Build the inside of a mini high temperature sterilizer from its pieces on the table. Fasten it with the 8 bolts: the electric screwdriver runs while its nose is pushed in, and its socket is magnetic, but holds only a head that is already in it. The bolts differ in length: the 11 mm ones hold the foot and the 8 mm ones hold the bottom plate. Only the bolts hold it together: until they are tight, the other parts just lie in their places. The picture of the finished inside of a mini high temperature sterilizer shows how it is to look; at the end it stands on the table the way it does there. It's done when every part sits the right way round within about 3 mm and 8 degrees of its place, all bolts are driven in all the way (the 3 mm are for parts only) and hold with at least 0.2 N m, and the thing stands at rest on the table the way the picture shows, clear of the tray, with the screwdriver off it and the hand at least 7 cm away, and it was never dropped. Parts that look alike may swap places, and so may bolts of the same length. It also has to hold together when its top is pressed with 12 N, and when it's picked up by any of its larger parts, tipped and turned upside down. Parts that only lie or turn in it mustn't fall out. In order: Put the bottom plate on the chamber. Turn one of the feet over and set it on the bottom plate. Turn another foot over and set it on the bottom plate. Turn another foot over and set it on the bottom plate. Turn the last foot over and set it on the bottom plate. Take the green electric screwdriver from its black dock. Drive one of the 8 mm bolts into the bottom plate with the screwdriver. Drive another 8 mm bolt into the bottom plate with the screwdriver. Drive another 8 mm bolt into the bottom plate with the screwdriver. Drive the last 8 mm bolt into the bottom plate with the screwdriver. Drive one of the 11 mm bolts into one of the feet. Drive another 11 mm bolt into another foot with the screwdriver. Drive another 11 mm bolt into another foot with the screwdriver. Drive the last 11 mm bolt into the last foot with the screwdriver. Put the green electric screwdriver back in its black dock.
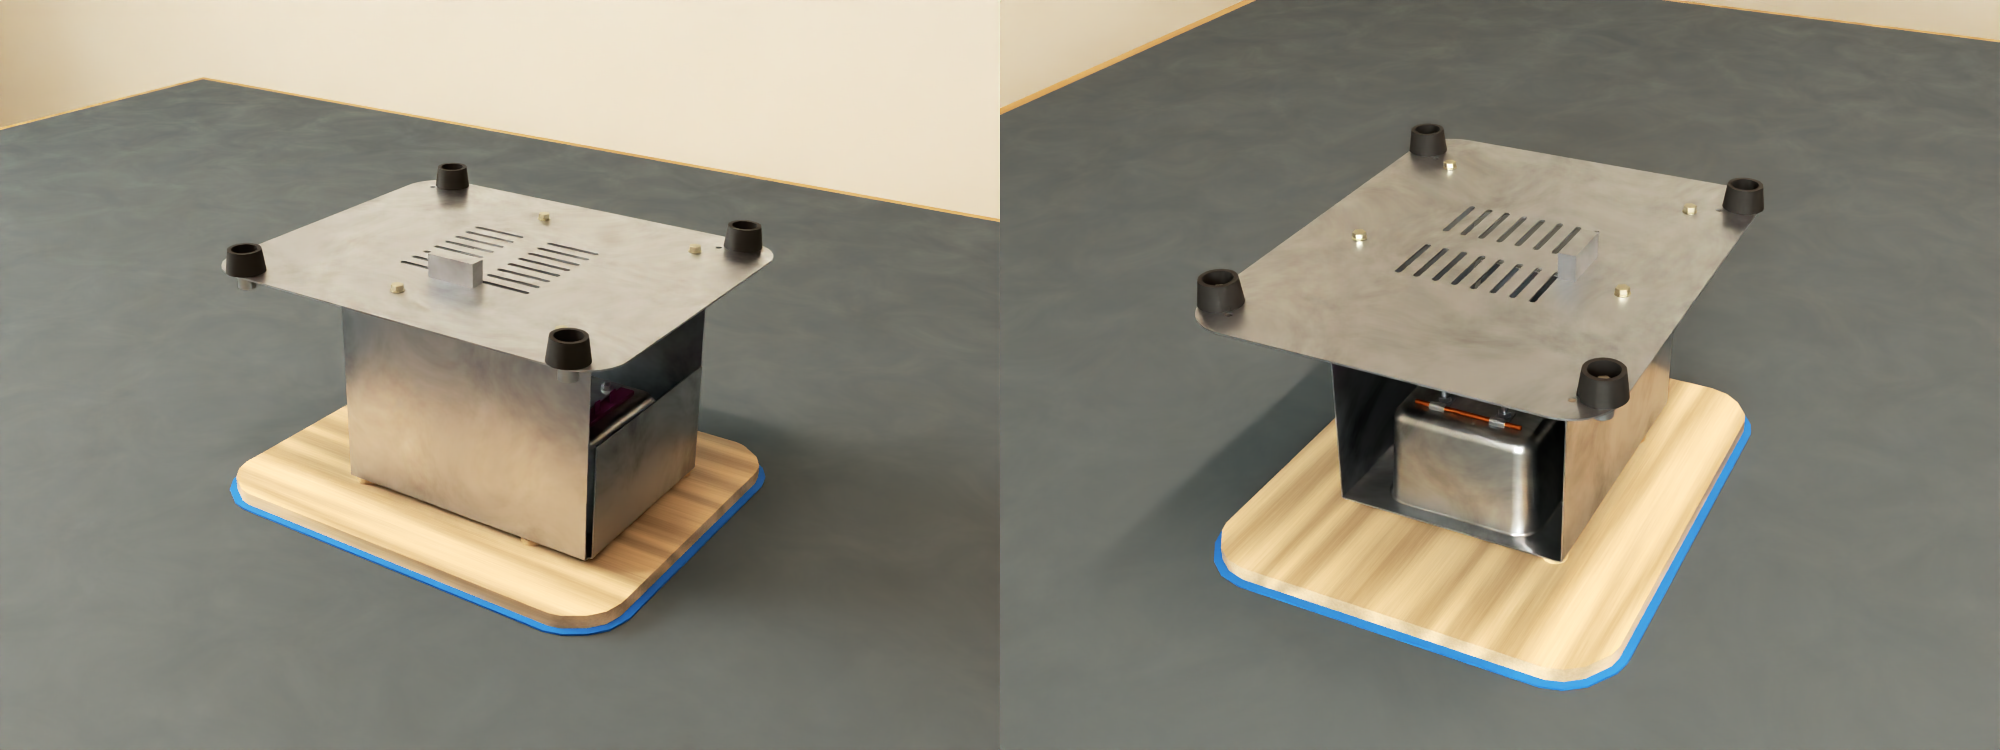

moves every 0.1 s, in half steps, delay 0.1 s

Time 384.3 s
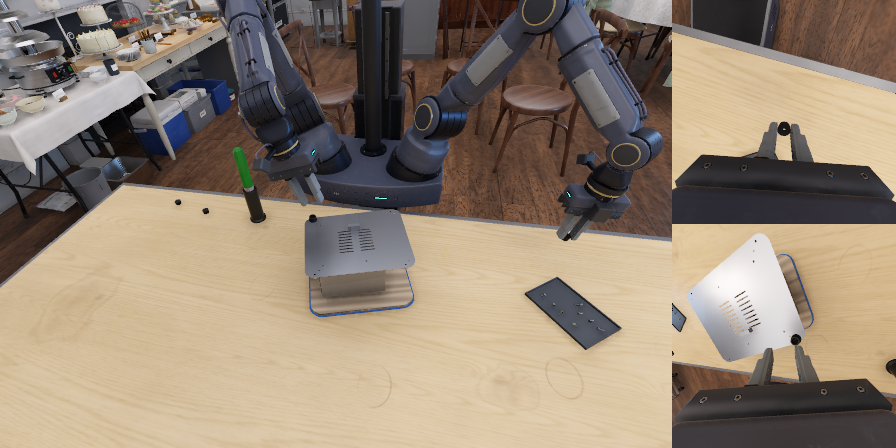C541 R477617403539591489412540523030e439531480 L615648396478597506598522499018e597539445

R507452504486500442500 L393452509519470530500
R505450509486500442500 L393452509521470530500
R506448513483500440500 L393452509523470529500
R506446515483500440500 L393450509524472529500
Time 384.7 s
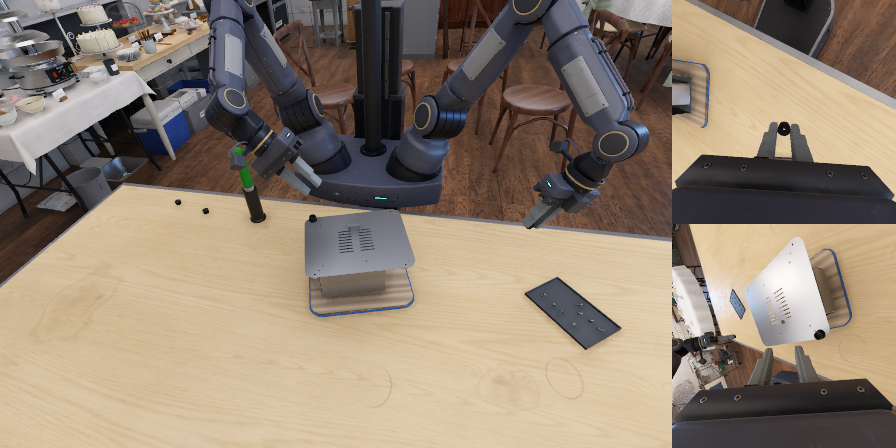C541 R479608404572567481436575517030e432533485 L593638397457589512589540524018e594537448

R504446513483500440500 L394448508524472528500
R503446512483500440500 L394450507526472528500
R505448509485500444500 L394450508528474527500
R508452506488498447500 L393450509530476527500
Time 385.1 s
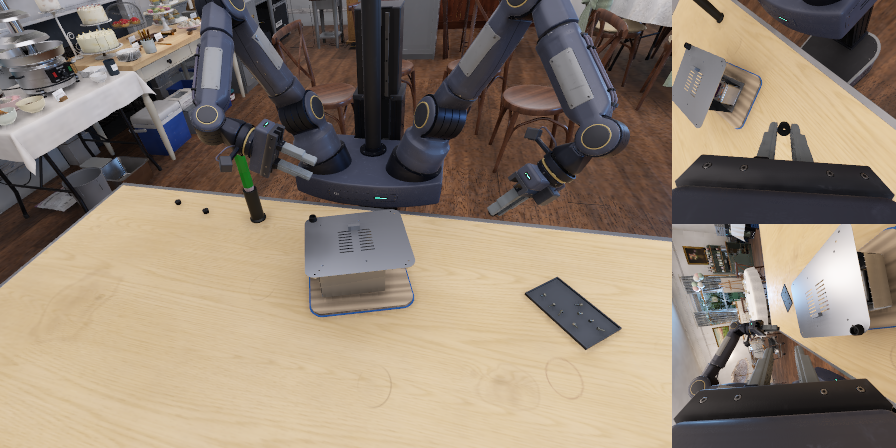C541 R480597406592529475472596507030e427535485 L571628399438577517573549548018e592535450

R517460502490498457500 L393450511530478527500
R527474499492500471500 L396450508532478526500
R531486498495500483500 L398450505534480526500
R527494499 L396450506534482526500
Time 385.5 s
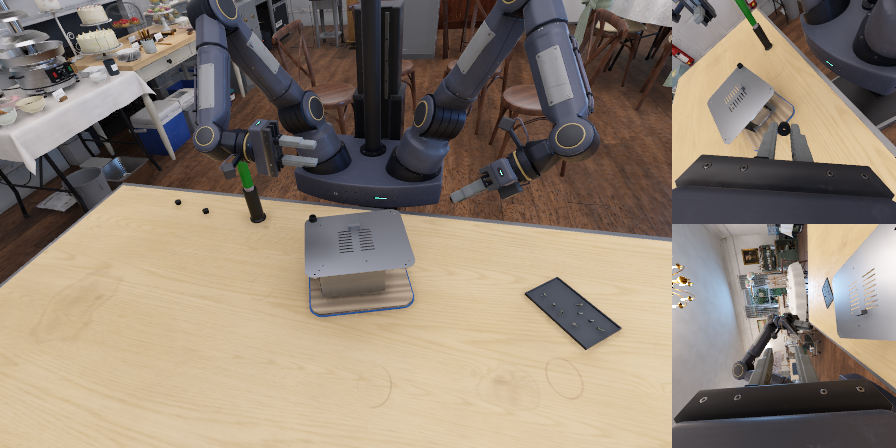C541 R484590406597501474499600500030e425537480 L547617400421557522552546572018e590535450

R518500497 L394450508534482526500
L396448508536484525500
L398448507536486525500
L396446508538488525500
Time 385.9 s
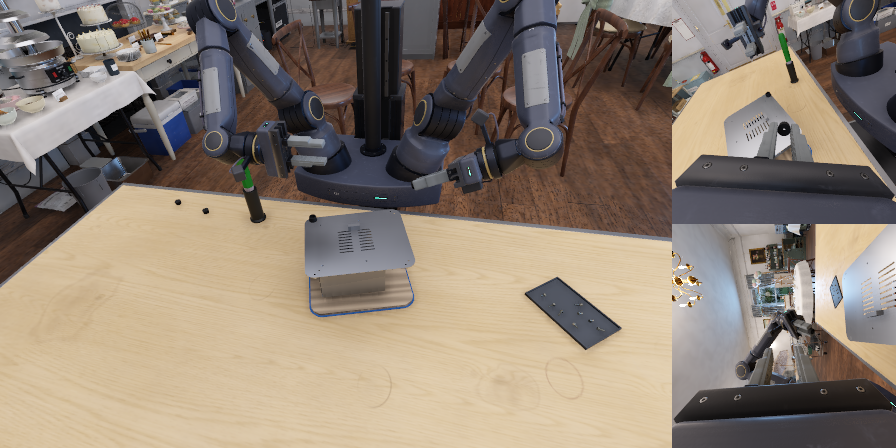C541 R487590406597500474500600500030e425538479 L528608401411539524538535586018e588535447

L394446508538490525500
L402448506538492525500
L405450508538494525500
L415454507535494521500
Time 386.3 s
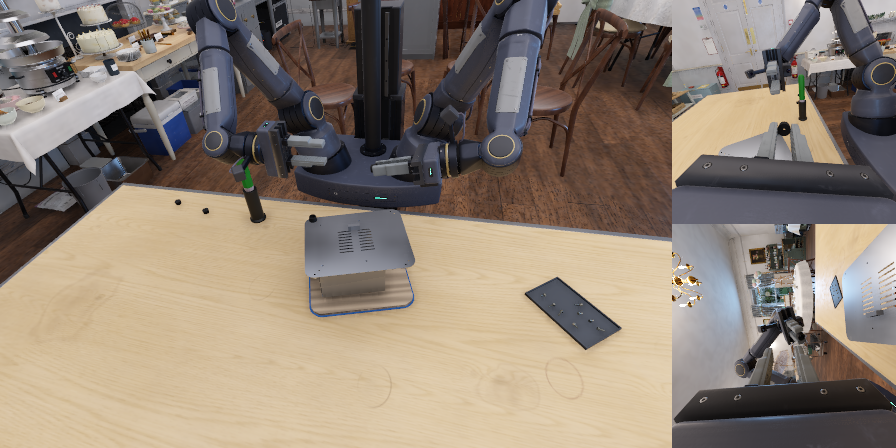C541 R487590406597500474500600500030e425538479 L507597403405516526528515595018e585536441

L429462505527496515500
L453472503518498512500
L474484503510498508500
L490492503
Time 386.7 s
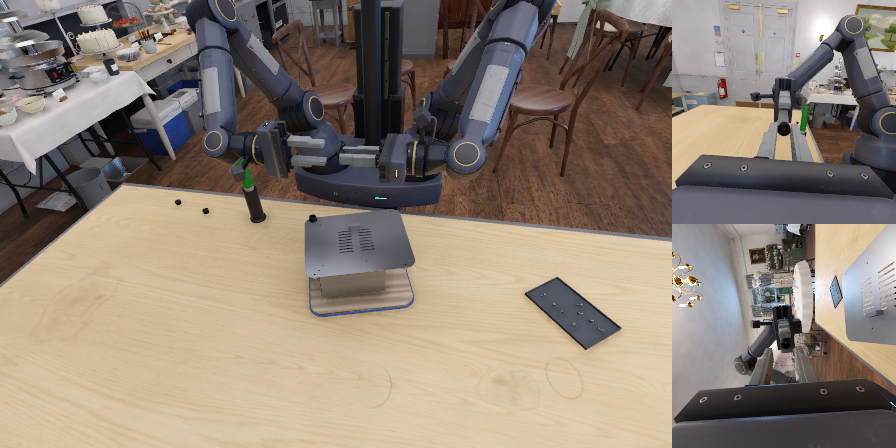C541 R487590406597500474500600500030e425538479 L494590403403501526526500597018e583537437

hold
hold
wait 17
R504498501
R510498499
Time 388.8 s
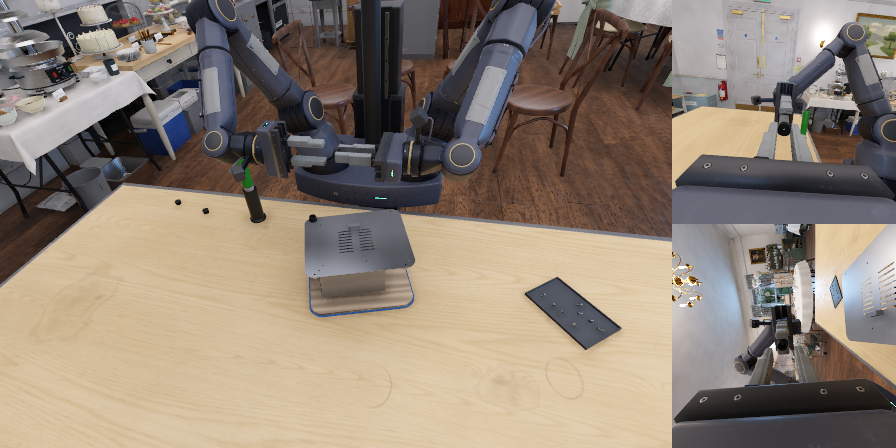C541 R487590406597500474500600500030e425538479 L493589403403500525525500597018e583537437

R517498495
R521496494
R521496494
R518496497
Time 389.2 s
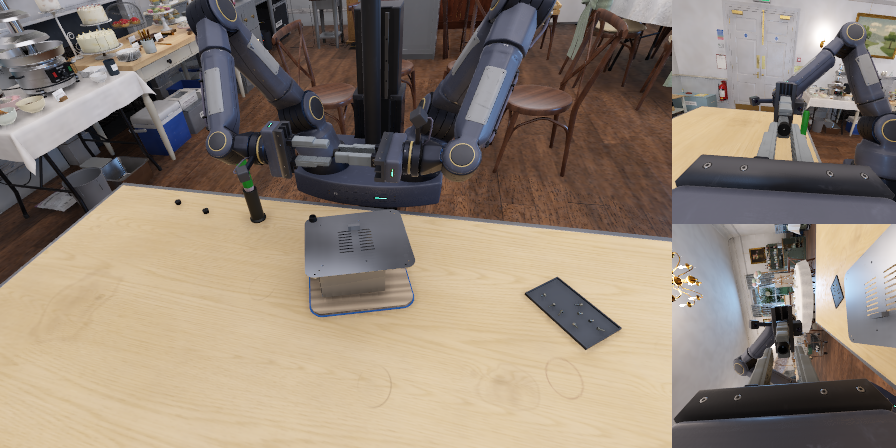C541 R490589404597500475500600500030e425538478 L493589403403500525525500597018e583537437

R512498499
R508498500
R506498500
hold
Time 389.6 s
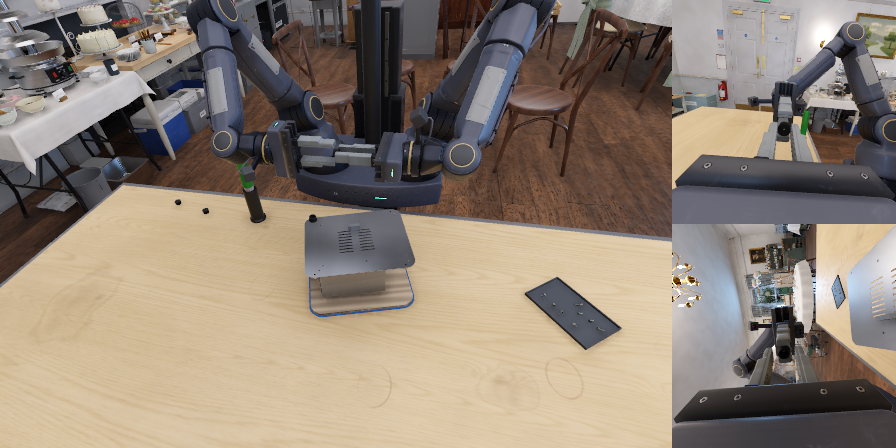C541 R492589403597500474500600500030e426538477 L493589403403500525525500597018e583537437

hold
R499500502500500500482
hold
hold
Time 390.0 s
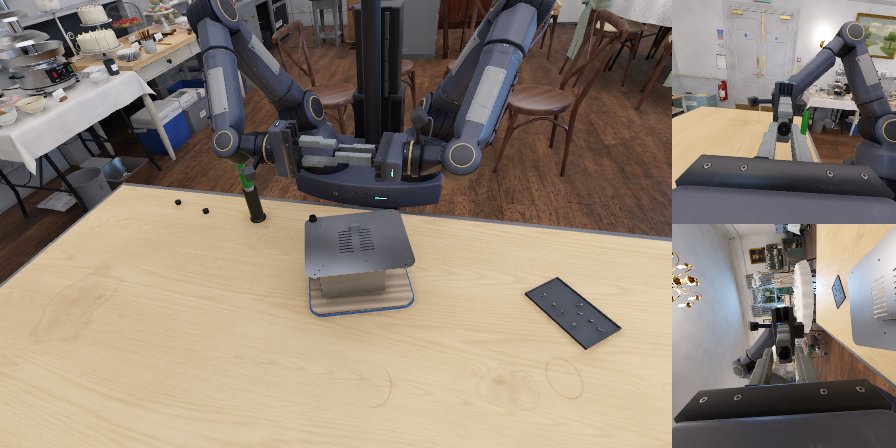C541 R493589403597500474500600500022e426538477 L493589403403500525525500597018e583537437

hold
hold
hold
R501498502500500500495
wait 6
L501500502500500500514
L501500502500500500512
hold
hold
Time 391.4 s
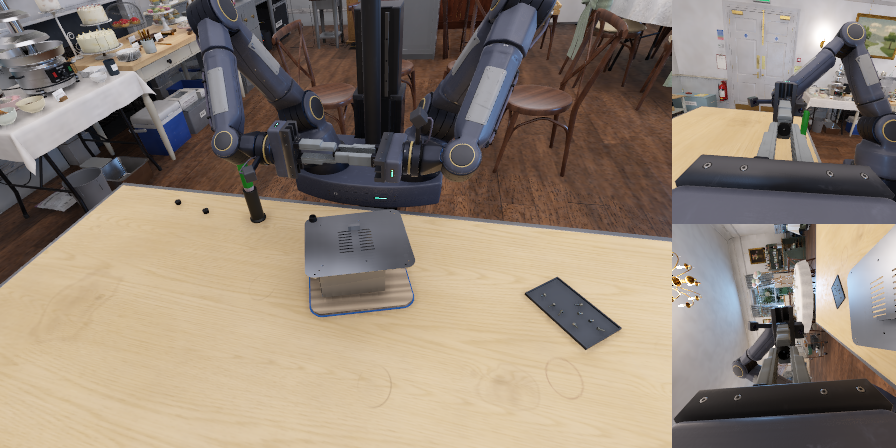C541 R493589403597500474500600501016e426538477 L493589403403500525525499597020e583537437

L501498502
hold
hold
hold
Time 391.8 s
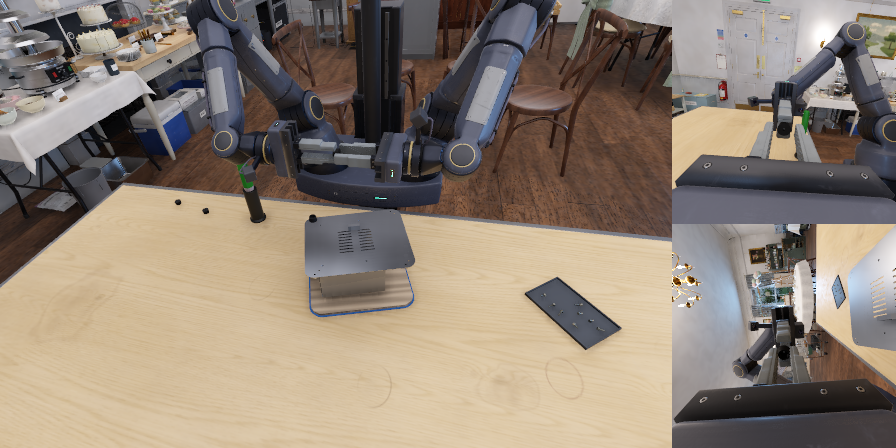C541 R493589403597500474500600500016e426538477 L493589403403500525525499597030e583537437

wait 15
R499500502 L502498501
R491500505 L510498499
R484502502501500504500 L522500496498500499500
R478508496501500512500 L535504490490500494500
R477518484504500524500 L546510485482502488500
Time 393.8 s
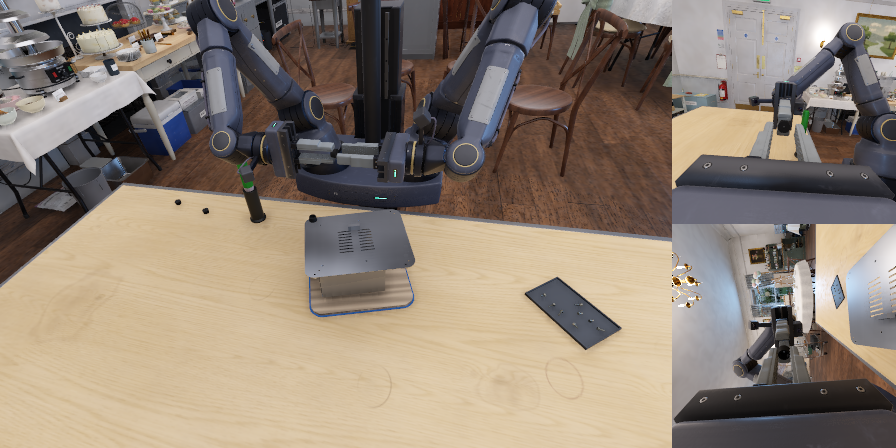C541 R490590403597504475496600501016e426538478 L497590402403502525525502597030e584537439

R479530470510500535500 L554516479470504483500
R487540460512500544500 L561520475461506478500
R491548453514500552500 L565524472453508474500
R494550448514500556500 L567524471450510470500
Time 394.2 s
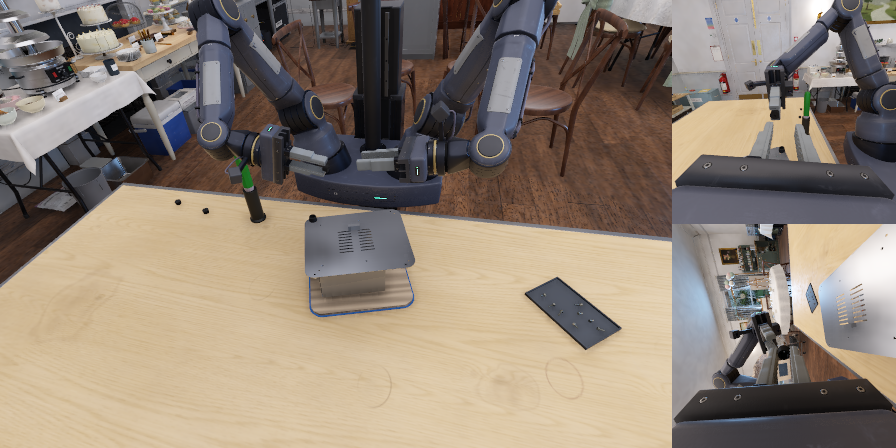C541 R486597397593529476472596508016e429537476 L507593398405519526529519594030e586536443

R491552446514502558500e543498461 L570526468448514469500
R491550446514502556500 L570526468450518468500
R490546449514500556500 L569526471452520468500
R488544449514500556500 L567524471454522467500
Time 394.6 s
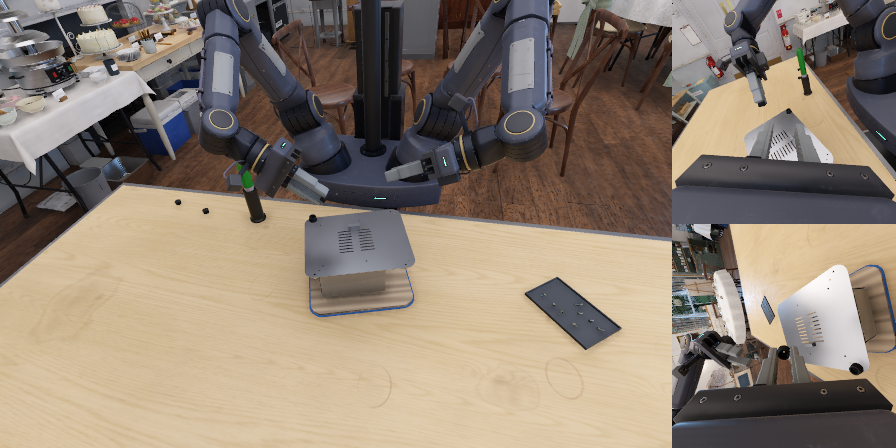C541 R485607385574565481437576517016e438537466 L522599391415548523545542578030e586535446

R488544447514500558500 L571524472455526467500
R487544445514502558500 L573522471457530466500
R485542446514500558500 L573522470459532466500
R484542448514500556500 L572522468461534463500
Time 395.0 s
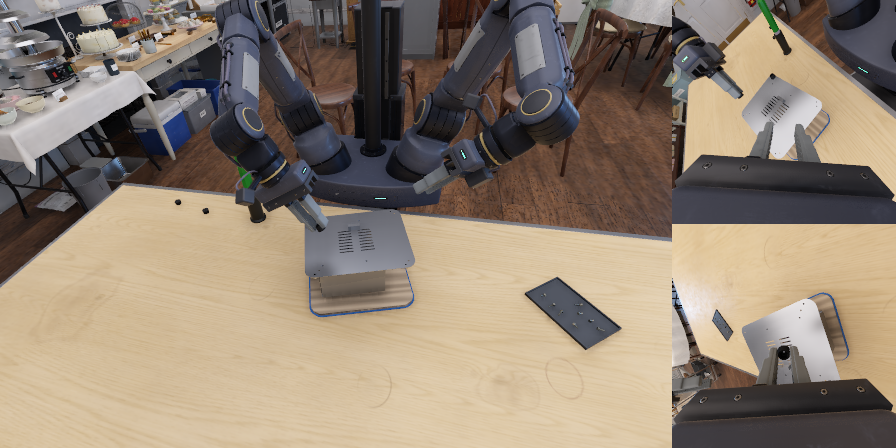C541 R482617374541590489413543523016e453541453 L536604384434573518569550552030e586534447

R485542454514500552500 L570522468465534464500
R485538463513500546500 L571522470467536463500
R490534472510500535500 L573522470471538462500
R493526481504500524500 L573520470473540462500
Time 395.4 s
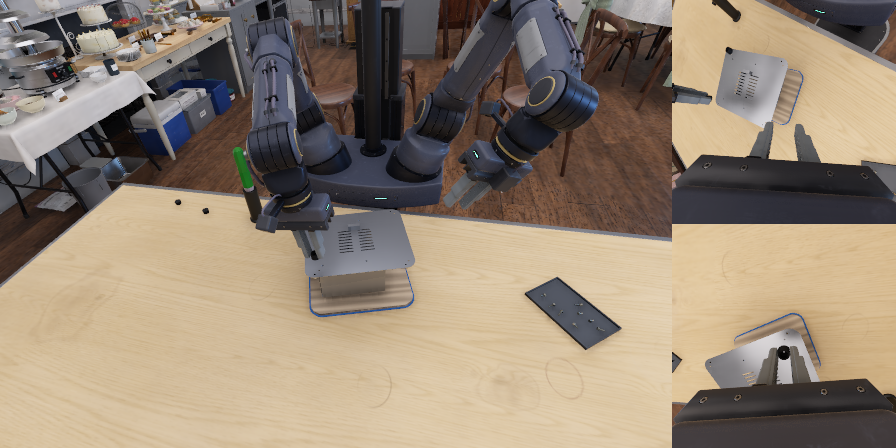C541 R479625364507600498404507525016e467551441 L551609377459590511590539520030e586534446

R494516493 L571518470477542461500
R496508499 L569516473479540462500
R497502503500500500500 L561512475484536465500
L549508480488528472500
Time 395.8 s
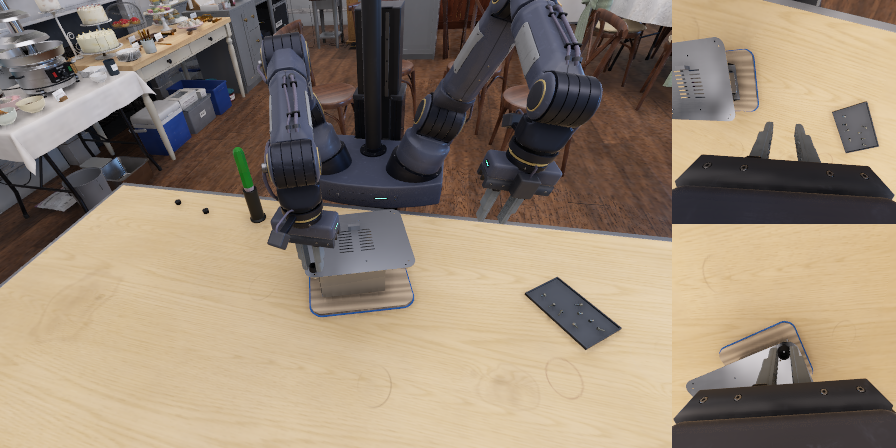C541 R478628362500600499403500525016e469553439 L566613371486599504598514488030e585535444

L532506487492520479500
L519504493495512489500
hold
L502498501499500498500
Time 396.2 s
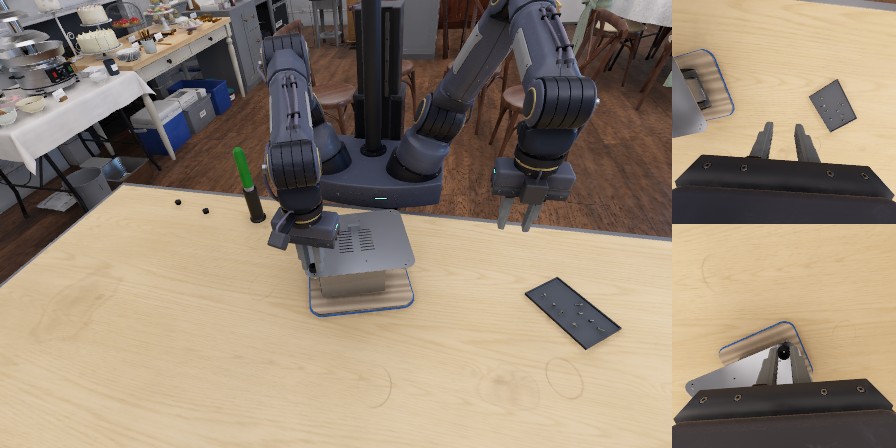C541 R478628362499600500403500525016e469553439 L573614368499600500597501474030e584535443

hold
hold
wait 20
R499500502
R501502502
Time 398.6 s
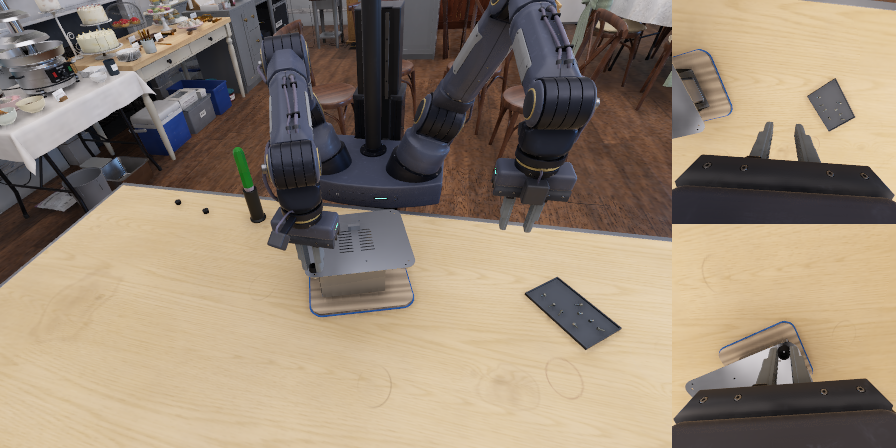C541 R478628362500600500403500525016e469553439 L573614368499600500597501475030e584535443

R501506504
R501508504
R499510502
hold
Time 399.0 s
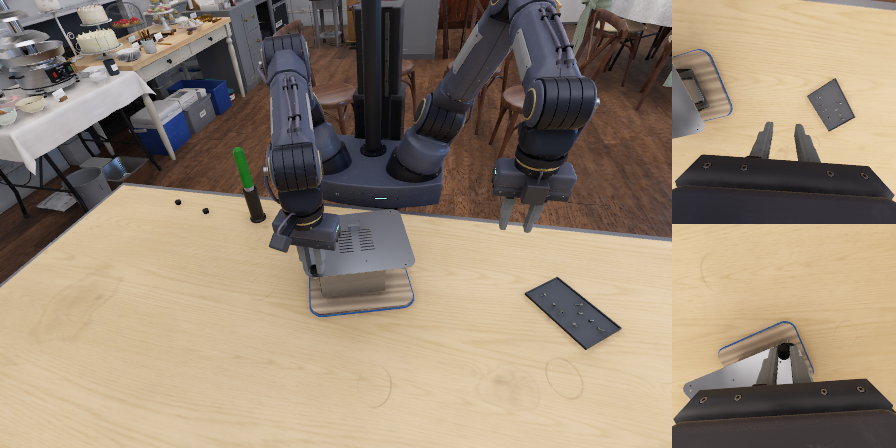C541 R479630362500600500403500525016e470554439 L573614368499600500597501475030e584535443

R497504503
hold
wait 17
R499500502
R500502500
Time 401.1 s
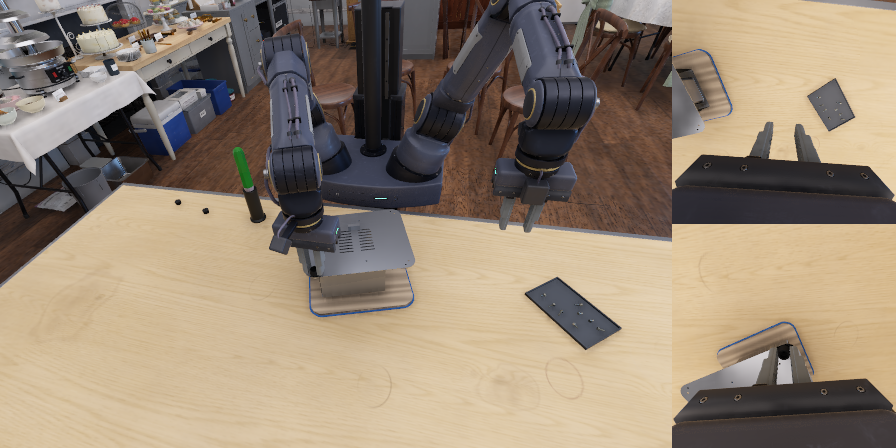C541 R478631362500600500403500525016e469554439 L573614368499600500597501475030e584535443

R500504500500500500515
R498502501500500500509
hold
R499498502
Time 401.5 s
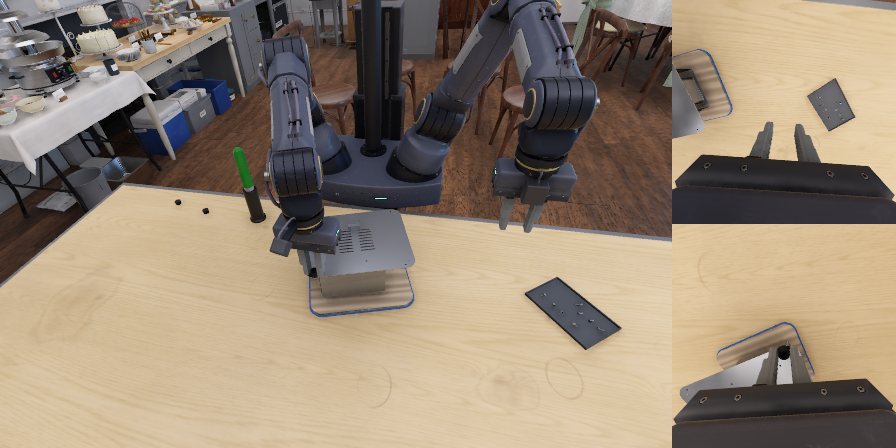C541 R478631362499600500403500525016e470554438 L573614368499600500597501475030e584535443

hold
hold
hold
hold
R499498502
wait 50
R499496502500500500504
R499490502
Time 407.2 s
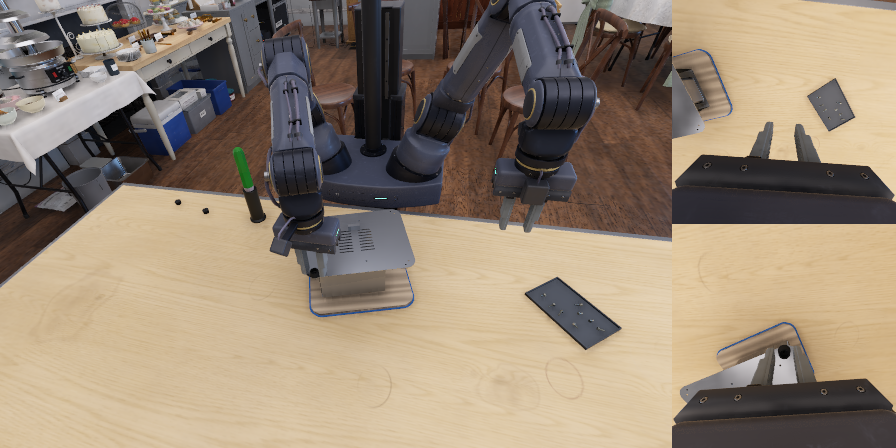C541 R478631362499600500403499525025e470554438 L573614368499600500597501475030e584535443

R495484505
R485478514
R473476528
R457480547
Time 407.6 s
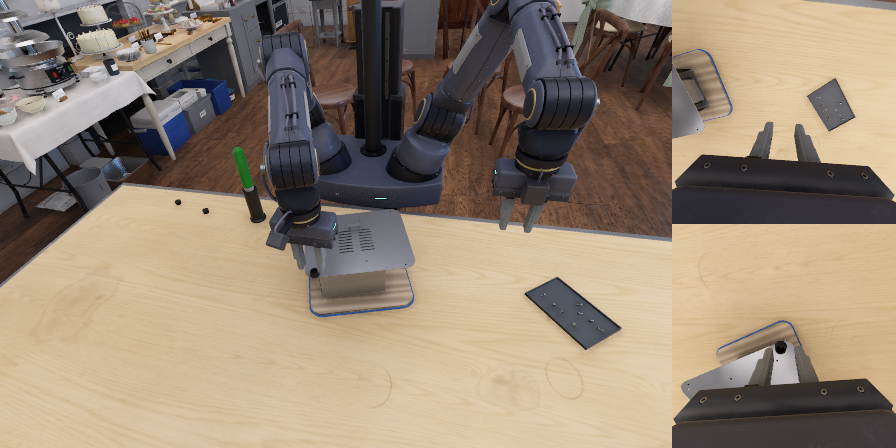C541 R475627366499600500403499525029e468551441 L573614368499600500597501475030e584535443

R442488562
R432494571e465452553
R425496575
R424496577
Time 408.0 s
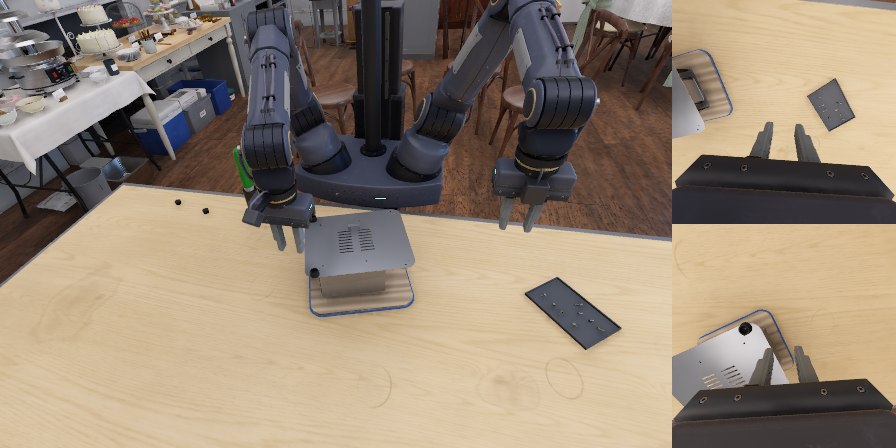C541 R461626380500600500403500525029e460541452 L573614368499600500597501475030e584535443

R423498575
R425502573
R427504572
R432500569
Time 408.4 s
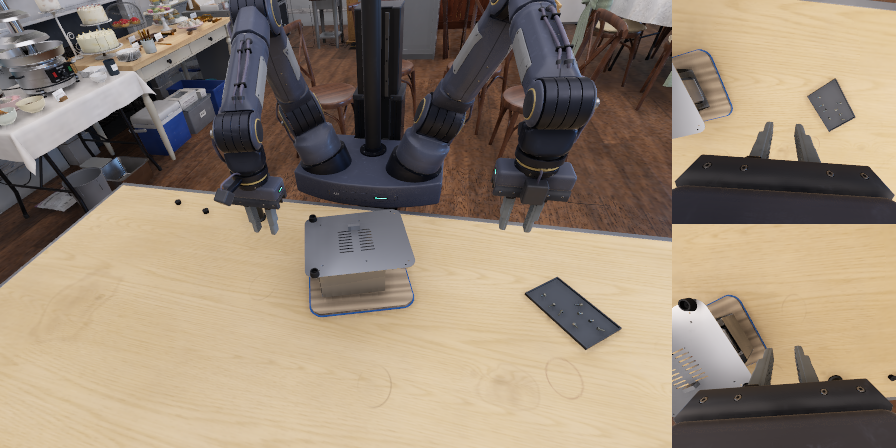C541 R446627395500600500403500525029e452535464 L573614368499600500597501475030e584535443

R436490561
R441466550
R442444539
R444426524
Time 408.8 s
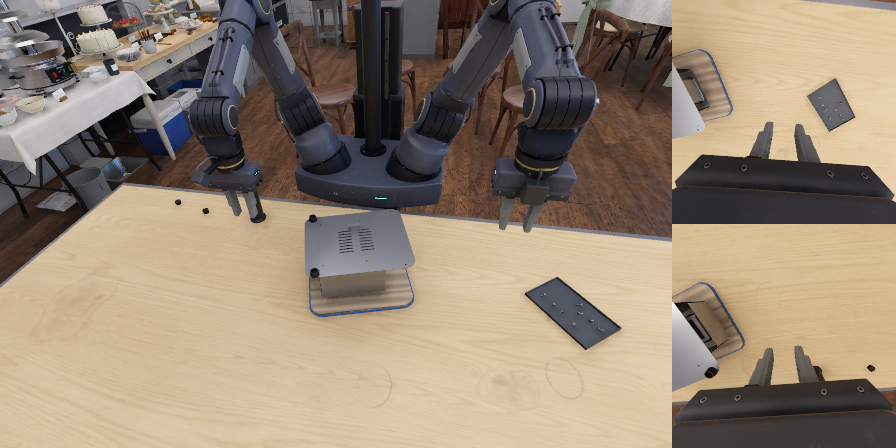C541 R435620403500600499403500525029e445531475 L573614368499600500597501475030e584535443

R442420514
R439424504
R432430502
R425444506
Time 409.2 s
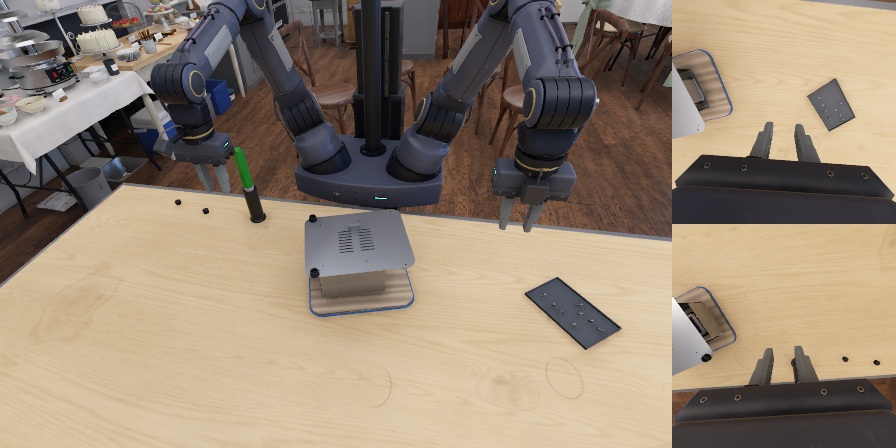C541 R422605405500600500403500525029e442531479 L573614368499600500597501475030e584535443

R422462517
R416478536
R414488551
R417496560
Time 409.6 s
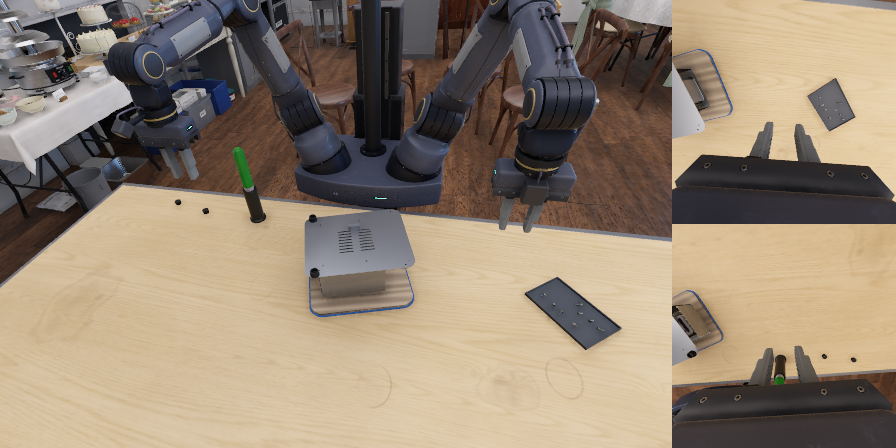C541 R405599411500600500403500525029e438531482 L572614368499600500597501475030e584535443

R423500565
R431504573
R441506579
R455516585
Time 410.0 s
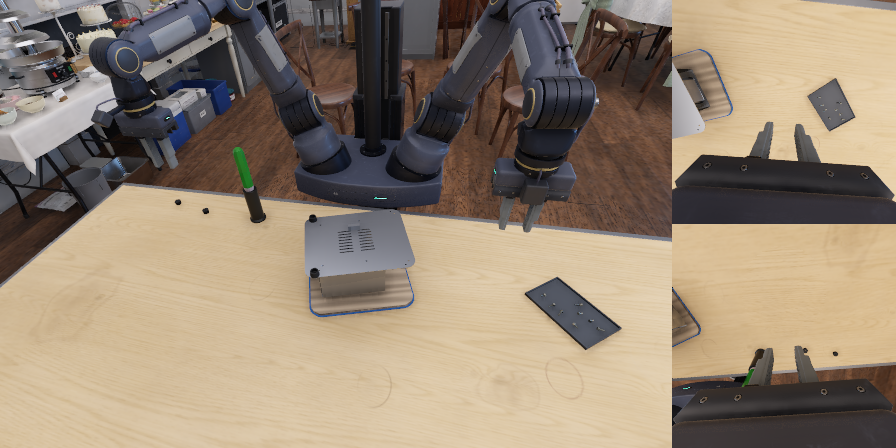C541 R391600425500600500403500525029e435531489 L572614368499600500597501475030e584535443

R466530588
R478550587
R488566578
R492582562
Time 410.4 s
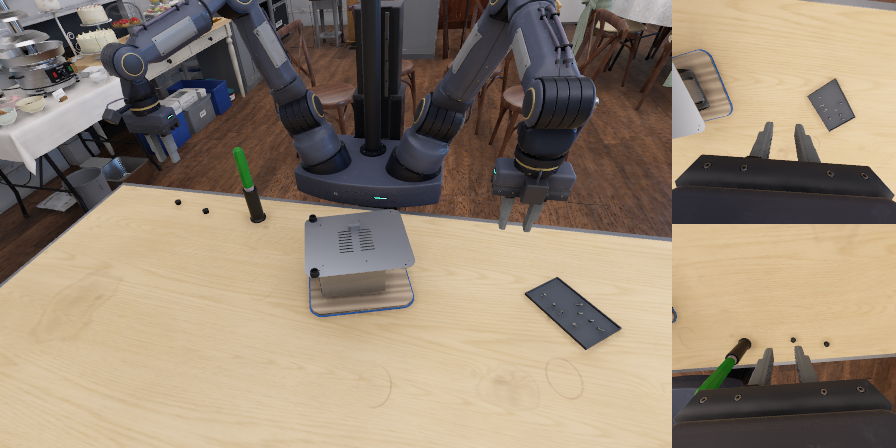C541 R386610442500600500403500525029e434530500 L572614368499600500597501475030e584535443

R496590547
R500600537
R499600534
R498602532e487508454
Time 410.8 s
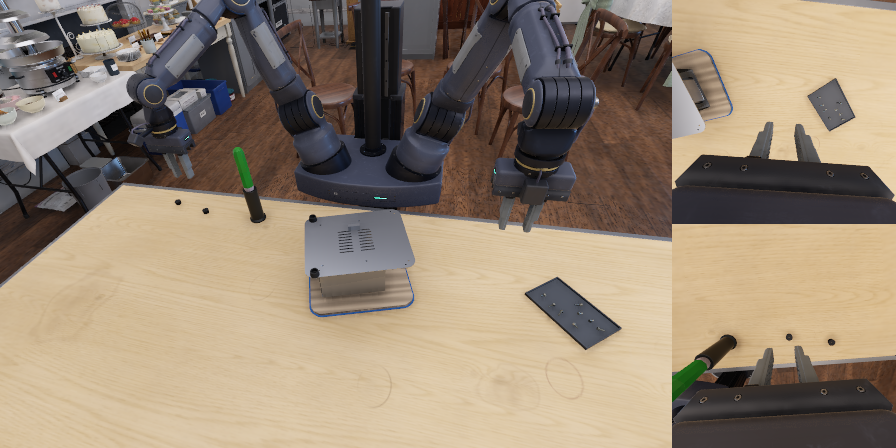C541 R385630450500600500403500525029e433531497 L572614368499600500597501475030e584535443

R498598530
R499592527
R499578525
R499556519
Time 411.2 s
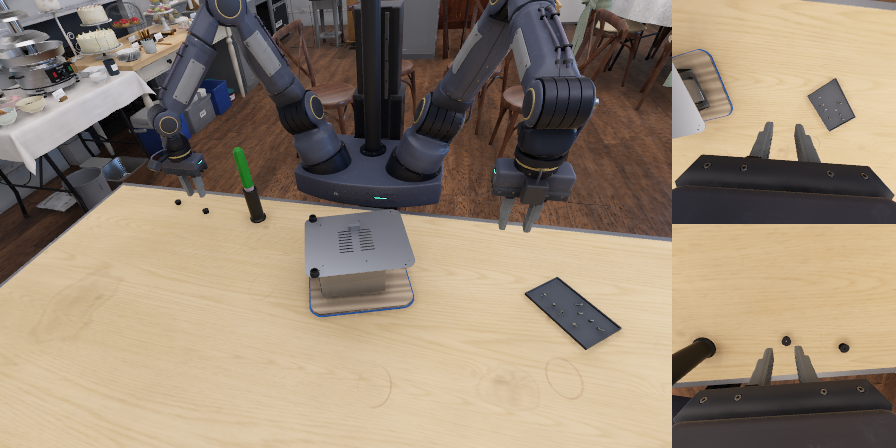C541 R384650456500600500403500525029e428534487 L572614368499600500597501475030e584535443

R499532513
R502512506
hold
hold
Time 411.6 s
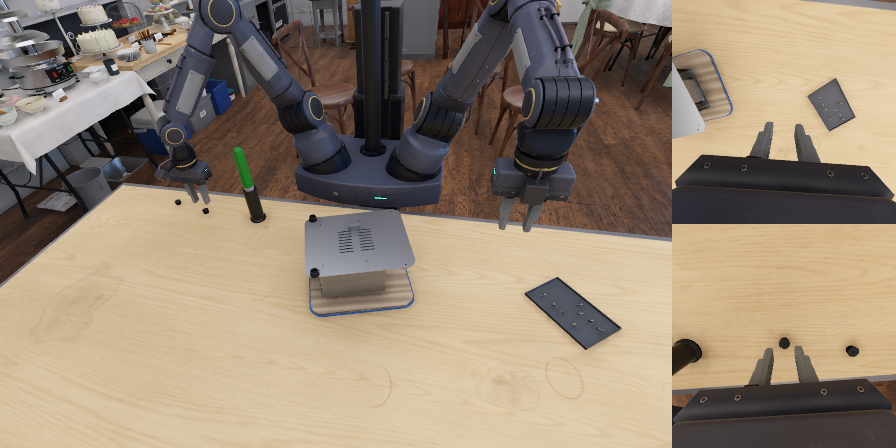C541 R384654457500600500403500525029e427535484 L572614368499600500597501475030e584535443

R501498502
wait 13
R501504502
R501514502
R501526502
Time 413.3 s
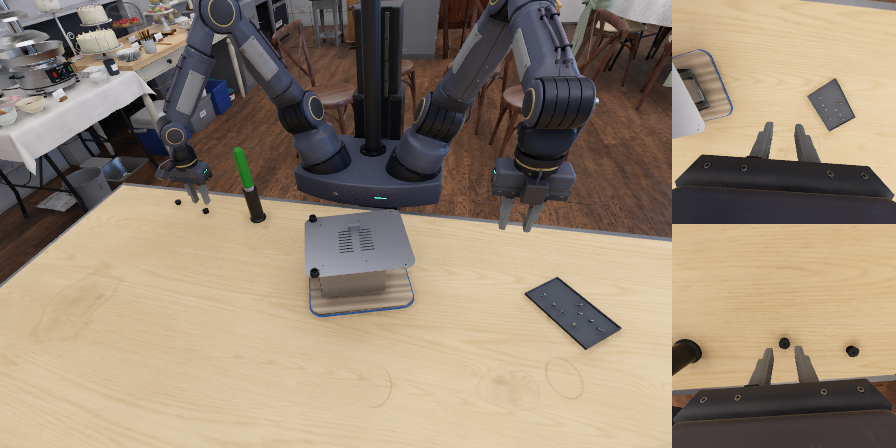C541 R384655457500600500403500525029e426536484 L572614368499600500597501475030e584535443

R501534502
R499532502
R499524502
R501514502
